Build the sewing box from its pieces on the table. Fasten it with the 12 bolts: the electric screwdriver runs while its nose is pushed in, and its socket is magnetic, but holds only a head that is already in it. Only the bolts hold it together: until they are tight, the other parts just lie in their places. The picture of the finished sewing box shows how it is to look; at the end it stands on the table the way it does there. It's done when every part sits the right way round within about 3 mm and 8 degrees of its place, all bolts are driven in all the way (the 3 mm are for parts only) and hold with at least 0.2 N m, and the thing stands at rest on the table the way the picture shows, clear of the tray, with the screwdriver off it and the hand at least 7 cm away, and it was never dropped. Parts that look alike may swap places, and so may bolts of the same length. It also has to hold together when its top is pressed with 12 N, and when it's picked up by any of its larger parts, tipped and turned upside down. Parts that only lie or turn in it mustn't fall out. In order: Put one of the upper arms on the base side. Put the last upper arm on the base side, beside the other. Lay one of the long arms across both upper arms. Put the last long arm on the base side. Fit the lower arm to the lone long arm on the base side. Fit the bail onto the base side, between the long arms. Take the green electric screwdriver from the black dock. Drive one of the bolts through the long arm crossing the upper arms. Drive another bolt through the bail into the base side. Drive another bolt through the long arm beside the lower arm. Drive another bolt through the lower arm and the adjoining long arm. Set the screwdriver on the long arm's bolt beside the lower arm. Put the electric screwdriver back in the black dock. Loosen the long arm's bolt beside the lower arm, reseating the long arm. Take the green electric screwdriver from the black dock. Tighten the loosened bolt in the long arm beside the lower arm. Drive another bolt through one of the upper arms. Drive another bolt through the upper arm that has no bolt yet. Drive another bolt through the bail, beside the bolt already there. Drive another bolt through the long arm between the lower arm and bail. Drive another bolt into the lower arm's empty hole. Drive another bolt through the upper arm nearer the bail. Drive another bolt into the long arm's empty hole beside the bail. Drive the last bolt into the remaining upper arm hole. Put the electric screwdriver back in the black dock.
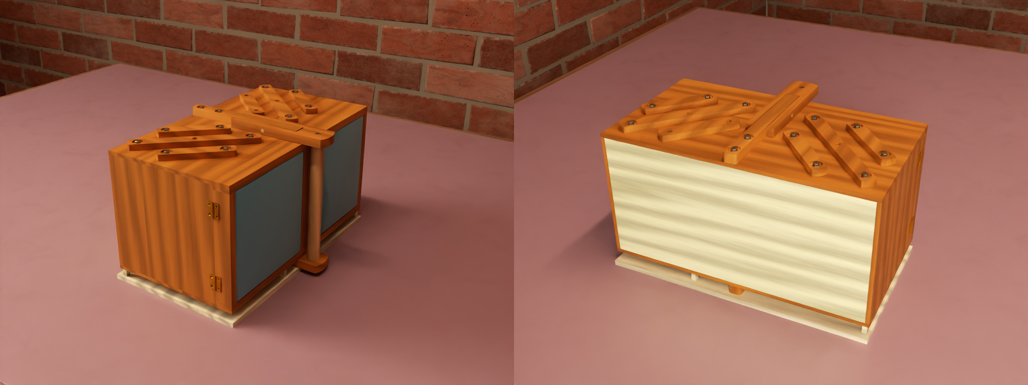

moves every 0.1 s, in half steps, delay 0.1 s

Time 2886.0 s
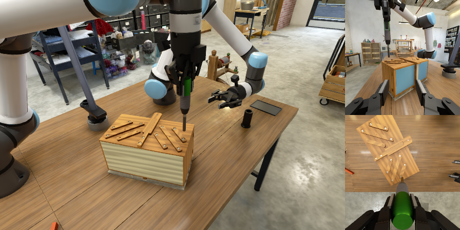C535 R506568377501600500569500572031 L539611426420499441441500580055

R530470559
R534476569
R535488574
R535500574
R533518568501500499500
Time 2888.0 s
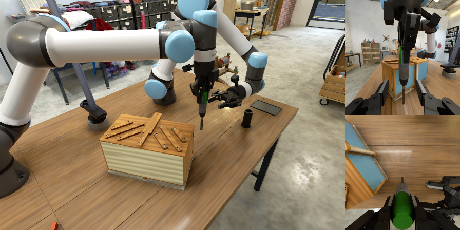C535 R525601417503600499569498572031 L539611426420499441441500580055

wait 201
L494500497
L485500492
L472500482
L463500475
L460500474
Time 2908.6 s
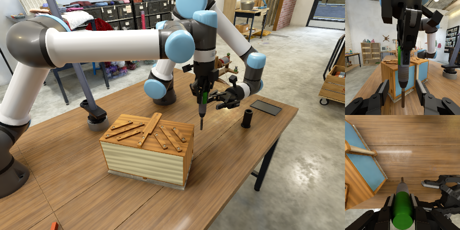C535 R525601417503600499569499572031 L536611424420499441441500580055

L463500477
L471500480
L477500484
L485500490
L492500494
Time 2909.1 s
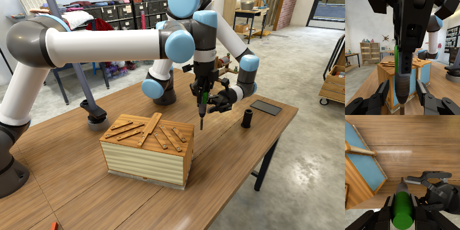C535 R525601417503600499569499572031 L526611418420499441441500580055

hold
hold
L500500500500500500460
L500500500500500500460
L500500500500500500460
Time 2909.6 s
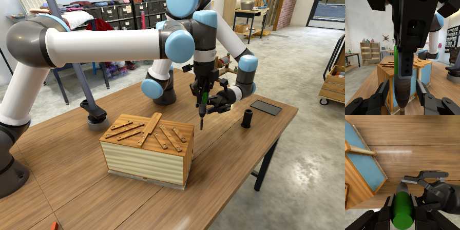C535 R525601417503600499569498572031 L525611417420499441441500580054

R501500501 L500500500500500500490
L499500499500500500490
L499500499500500500490
R500500500500500500500
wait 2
L500498500
hold
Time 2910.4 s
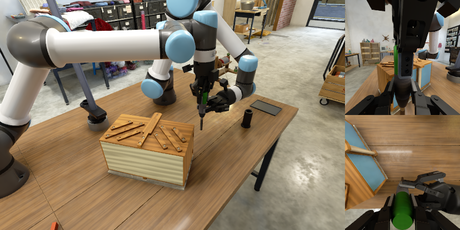C535 R525602417503600499569499572031 L525612417420499441441500580031

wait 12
L499500499500500500500
hold
hold
L500498500
hold
hold
hold
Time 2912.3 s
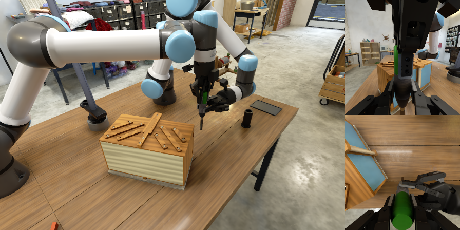C535 R525602417503600499569499572031 L525611417420500440440500580031

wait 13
R500500500500500500515
R499500501500500500509
R500500500500500500505
hold
R500500500
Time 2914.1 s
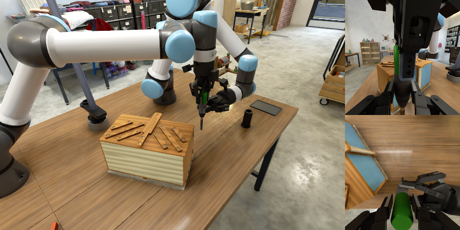C535 R525602417503600498569499572043 L525611417420500441441500580031

hold
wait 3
R500498500
R500494500
R500484500
R499474499
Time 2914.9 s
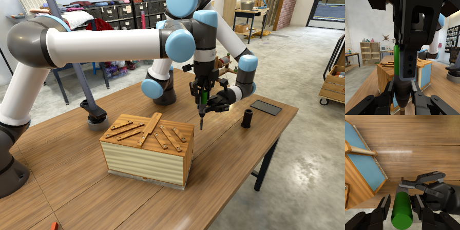C535 R525601417503600498569499572050 L525611417420499441441500580031

R499460499
R497444497
R493438493 L506498503503500497500
R486442485501500501500 L512496508506502495500
R473454473504500502500 L528494515509504489500
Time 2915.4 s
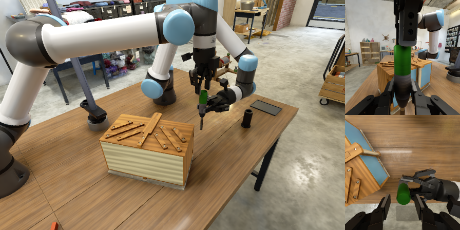C535 R524587416503600499569499572050 L526611418420501441441500580031

R459464464506498503500 L543490523510508485500
R449478457506498503500 L560486532512510481500
R441490448506500503500 L572484540515512478500
R436494442508500503500 L581482540515514481500
R434496441510500502500 L585478539512514486500
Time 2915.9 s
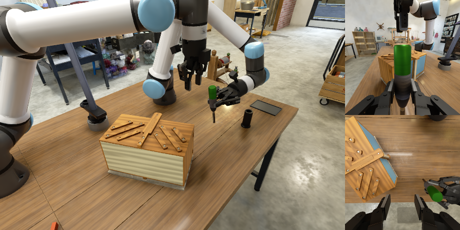C535 R512581406501600503569497573050 L539609425417519448447499585031

R433498439508500500500 L585478541507514493500
R432496438508500500500 L583476546503514500500
R433496439508500500500 L583480546498514507500
R432498438507500499500 L586482546495516513500
R432500438507500499500 L585488544491516519500
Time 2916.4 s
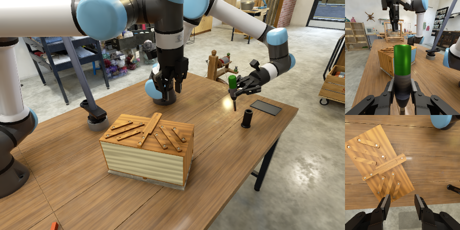C535 R492580388502599513568490572050 L565602438412526461459497591031

R435500435507500499500 L582492541488514525500
R436500437507500499500 L574502535488512528500
R433500437506500497500 L561512528486512526500
R433498437506500495500 L540518520489508521500
R433498434506500495500 L525518512494504514500
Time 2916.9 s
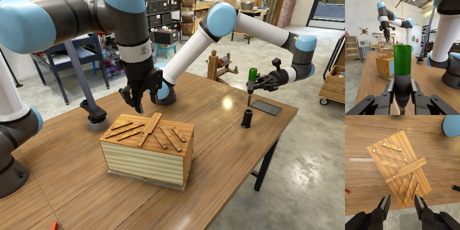C535 R475580372504598519568483571050 L583602447405507470469499595031

R434498438506500495500 L511514506497502508500
R434498441506500495500 L503512500
R434498441506500495500
R433498439505502493500 L500502500
R433498439505502493500
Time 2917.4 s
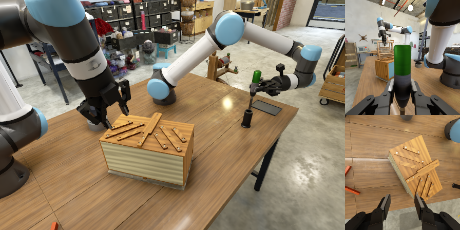C535 R457580355511596525566474570050 L587605448404499471471500596031

R433498437505500493500
R435498435503500492500
R436496440502502490500
R437496441502502490500
R437498441502502493500
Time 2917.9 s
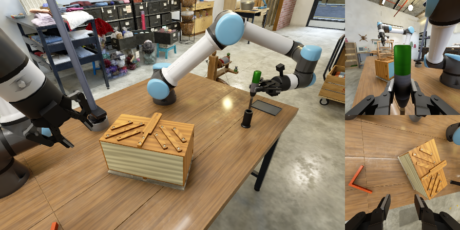C535 R438579338521593529564465568050 L587606448404499471471500596031

R445500447500502494500
R454500456500502494500
R466500469499500496500
R480502481499500499500
R490502490500500500500
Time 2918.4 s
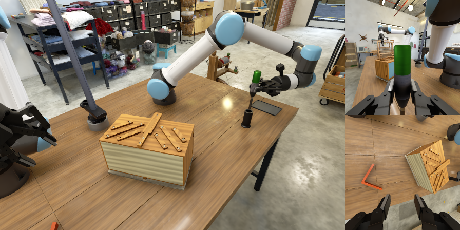C535 R424579325528591529563459567050 L587606448404499471471500596031

R496500496
hold
hold
hold
hold
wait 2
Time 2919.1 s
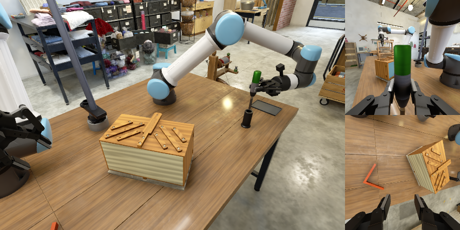C535 R423579323528591529563459567050 L587606448404499471471500596031

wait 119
L500500500
L500502500
L500508500
L499514499
L499522499
L499530499
L500538500
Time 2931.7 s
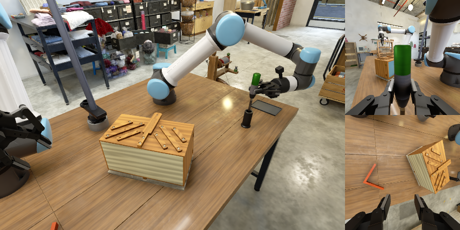C535 R423579323528591529563459567050 L587609448404499471471500596031

L500544500
L500548500
L500548500
L499546499
L499538499
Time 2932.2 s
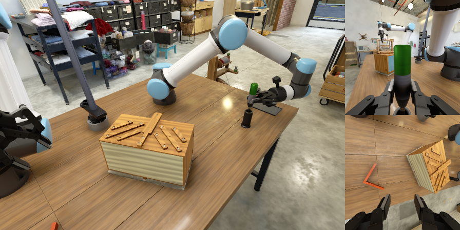C535 R423579323528591529563459567050 L587621448404499471471500596031

L499530499
L500520500
L500512500
L497506500
L497504500
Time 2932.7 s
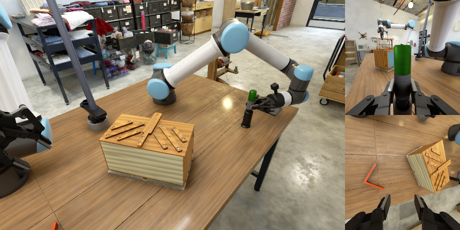C535 R423579323528591529563459567050 L587629448404499471471500596031

hold
hold
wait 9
L496502498500502500514
L496502498500502500512
hold
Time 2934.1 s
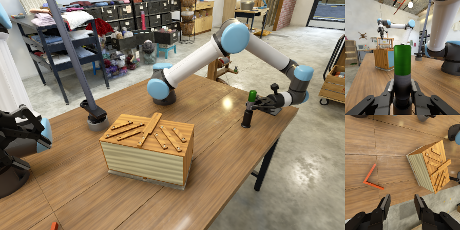C535 R423579323528591529563459566050 L587629448404500472472500596034

hold
L501500501500500500513
hold
L500500500
hold
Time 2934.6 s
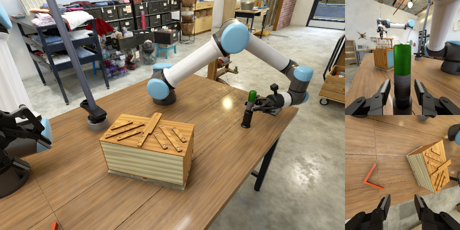C535 R423579323528591529563459567050 L586629448404500472472500596057

hold
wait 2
L504500502
L511500503
L520500506
L529498511
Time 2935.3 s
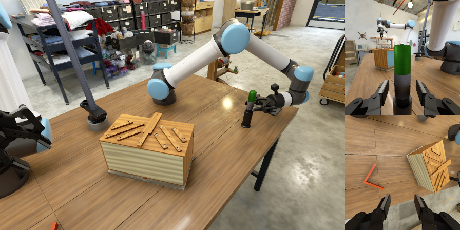C535 R423579323528591529563459567050 L588629448404500472472500596056

L542500516
L549500515
L548502513
L539500510
L529500508
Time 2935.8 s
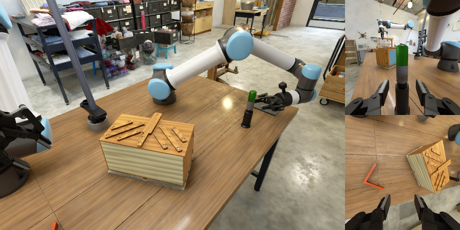C535 R423579323528591529563459567050 L599629452404500472472500596056

L515502505
L507502502
hold
hold
hold
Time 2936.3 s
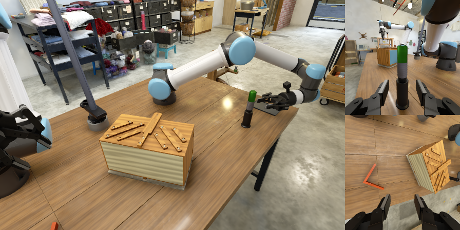C535 R423579323528591529563459567050 L603629453404500472472500596056

hold
hold
hold
hold
hold
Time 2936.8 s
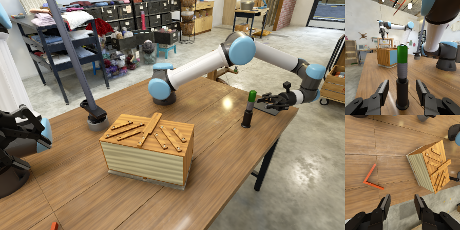C535 R423579323528591529563459567050 L603629453404500472472500596056

hold
hold
hold
hold
hold
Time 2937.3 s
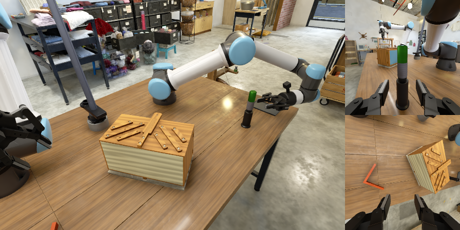C535 R423579323528591529563459567050 L603629453404500472472500596056

done
